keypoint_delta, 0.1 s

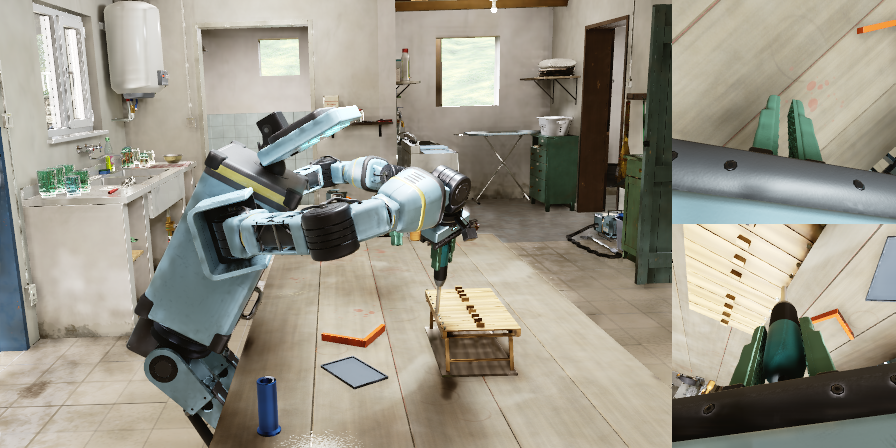R 234 388 1439, 0 90 43, -76 28 -59, 31. L 174 457 1933, 0 94 -34, -77 -22 -60, 10. Base. Camera 1416, -1 20 98, 100 3 0

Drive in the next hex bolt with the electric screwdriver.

R501493502474509481522492517 L500500500500499500500499500 B500500500
